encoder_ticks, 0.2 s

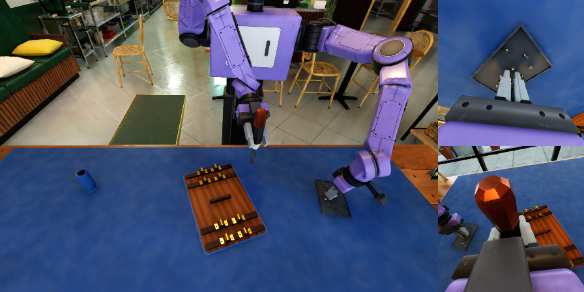R joints 139 -9 38 120 20 58 -47, 517 29 229, 84 23 -49, 26 -97 0, 36. L joints 98 39 40 72 106 68 26, 533 323 21, -17 -10 -98, 50 -87 0, 9. Torso joints 763. Base. Camera 989 -58 634, -74 -5 -68, -9 100 2
3629,1946,2485,3416,2272,2710,1511,36,3161,2491,2502,2862,3256,2823,2349,9,763,0,0,2048

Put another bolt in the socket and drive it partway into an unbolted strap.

3630,1946,2486,3417,2273,2710,1511,26,3155,2489,2504,2857,3257,2819,2349,10,764,0,0,2048
